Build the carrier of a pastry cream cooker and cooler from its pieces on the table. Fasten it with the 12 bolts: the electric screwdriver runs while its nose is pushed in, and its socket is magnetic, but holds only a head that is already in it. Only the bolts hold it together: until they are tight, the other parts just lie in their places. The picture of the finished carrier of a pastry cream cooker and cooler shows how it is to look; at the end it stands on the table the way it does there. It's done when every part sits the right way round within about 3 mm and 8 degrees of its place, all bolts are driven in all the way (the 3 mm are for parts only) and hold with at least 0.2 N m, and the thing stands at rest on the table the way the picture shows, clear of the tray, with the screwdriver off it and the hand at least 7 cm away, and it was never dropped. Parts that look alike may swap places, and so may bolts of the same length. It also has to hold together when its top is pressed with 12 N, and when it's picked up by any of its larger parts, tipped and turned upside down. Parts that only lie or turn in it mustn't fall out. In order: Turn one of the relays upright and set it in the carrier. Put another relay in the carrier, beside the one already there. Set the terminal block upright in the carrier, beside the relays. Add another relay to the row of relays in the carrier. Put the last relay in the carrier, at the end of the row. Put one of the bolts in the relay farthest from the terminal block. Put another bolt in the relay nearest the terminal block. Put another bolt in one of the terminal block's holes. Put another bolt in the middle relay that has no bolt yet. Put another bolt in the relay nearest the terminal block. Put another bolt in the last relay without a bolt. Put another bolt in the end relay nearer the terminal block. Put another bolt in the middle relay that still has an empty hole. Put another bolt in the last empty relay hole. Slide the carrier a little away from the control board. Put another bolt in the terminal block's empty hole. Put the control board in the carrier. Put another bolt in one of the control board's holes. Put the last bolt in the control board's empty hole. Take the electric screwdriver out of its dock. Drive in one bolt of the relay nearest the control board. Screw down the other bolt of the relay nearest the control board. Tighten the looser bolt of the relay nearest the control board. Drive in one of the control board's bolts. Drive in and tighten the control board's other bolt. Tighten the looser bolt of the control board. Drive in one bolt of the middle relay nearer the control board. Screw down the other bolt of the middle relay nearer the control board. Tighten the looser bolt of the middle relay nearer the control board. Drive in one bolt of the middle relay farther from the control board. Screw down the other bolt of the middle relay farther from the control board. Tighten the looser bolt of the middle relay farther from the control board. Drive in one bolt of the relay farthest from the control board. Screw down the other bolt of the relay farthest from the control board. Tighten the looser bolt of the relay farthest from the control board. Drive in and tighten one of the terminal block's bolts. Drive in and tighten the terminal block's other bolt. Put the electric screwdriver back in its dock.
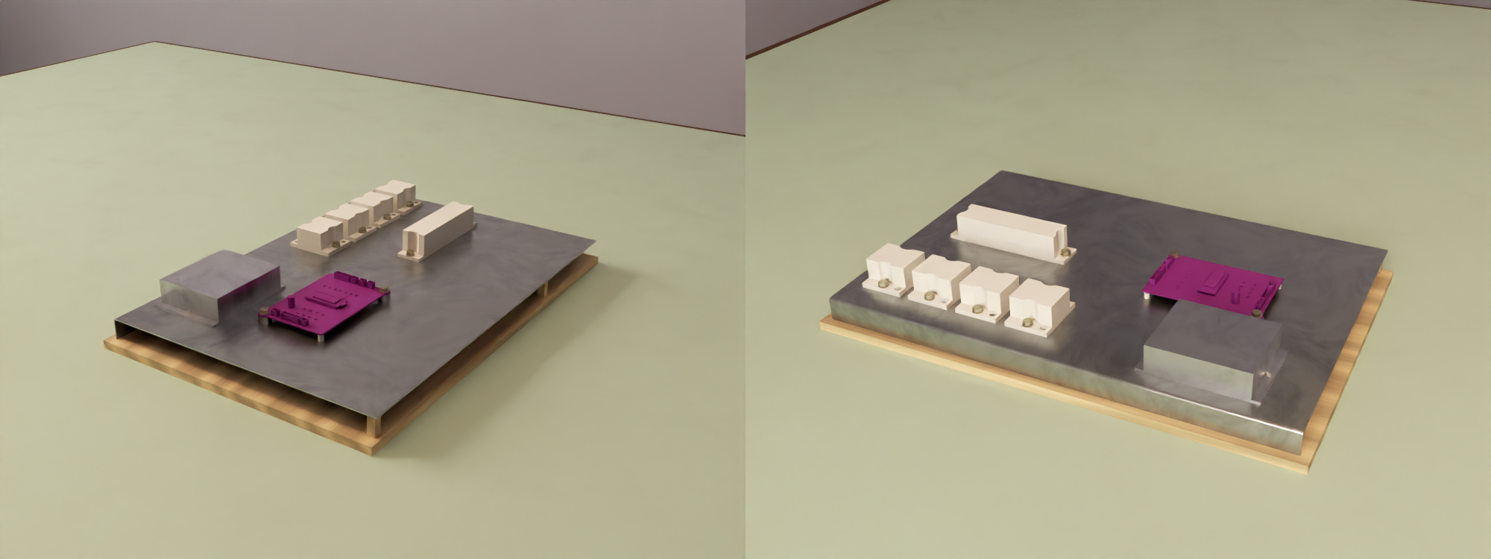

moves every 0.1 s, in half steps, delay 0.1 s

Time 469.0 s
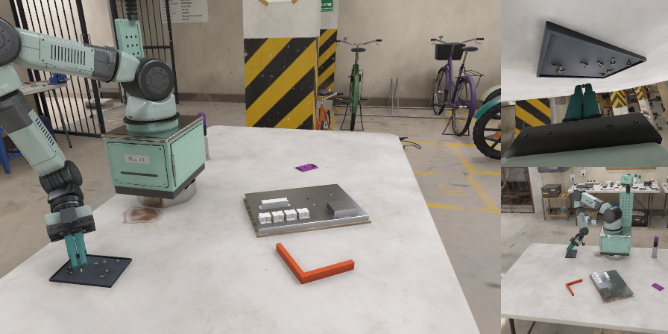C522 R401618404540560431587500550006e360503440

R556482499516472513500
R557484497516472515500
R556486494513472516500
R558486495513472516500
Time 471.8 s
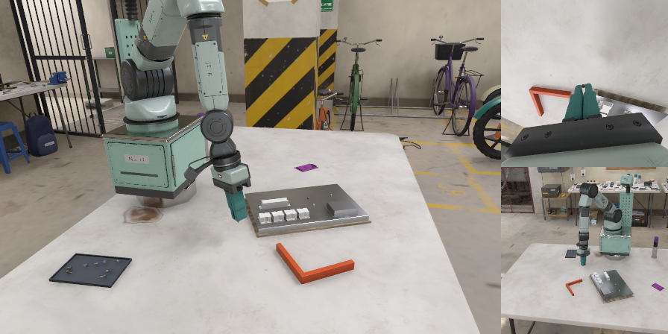C522 R487607434517598492442516580006e465470452

R540506540493466512500
R541504538491464512500
R538504534489466511500
R535506535489466511500
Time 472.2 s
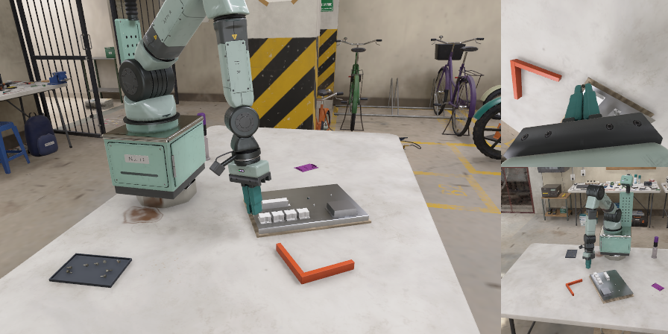C522 R496608442511599490422514561006e476471462

R533508537489466511500
R532508534489466513500
R529508531489468513500
R526508532487468510500
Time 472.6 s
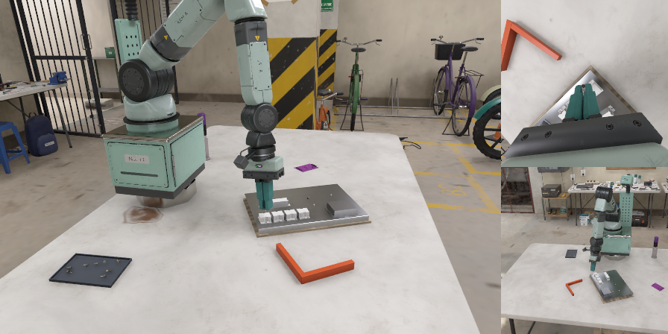C522 R504610450505599484408511539006e485473474

R528508528487470510500
R529506529486468509500
R529506531486468509500
R528506533484468507500
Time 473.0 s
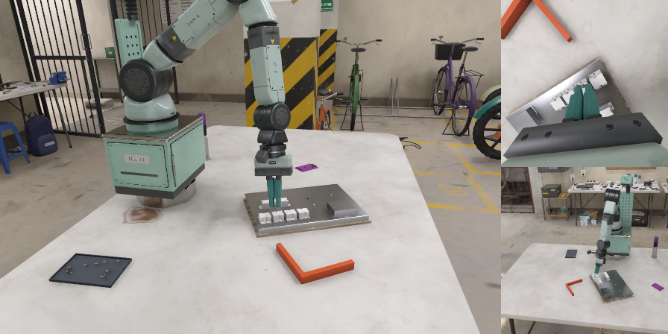C522 R510612456502597476401506515006e492477488

R527506530485470505500
R526506527485472505500
R524508522488476504500
R519516516490480503500
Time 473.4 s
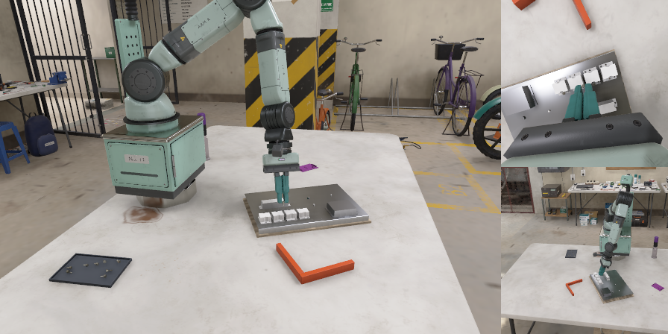C522 R515613462504594466400502493006e497481506

R514524508493488502500
R509524504496492500500
R504520501
R501512498
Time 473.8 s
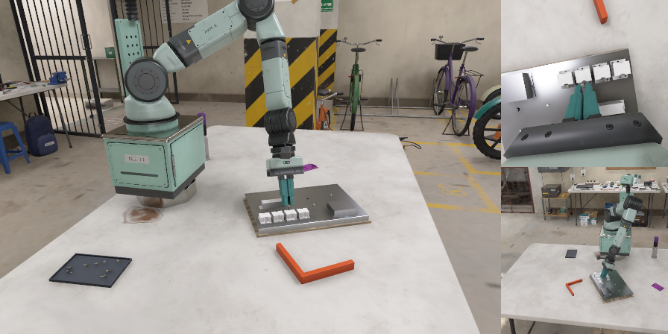C522 R519617465507592462402500481006e500489519

hold
hold
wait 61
R498500499
R496502499
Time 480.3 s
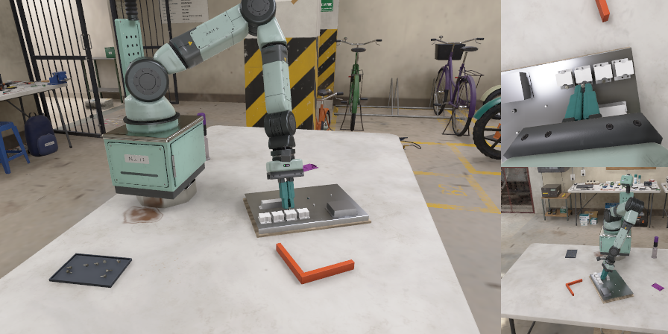C522 R519619465507592461402500481006e501492521

R495504496
R497504497
R499502497
R500502500
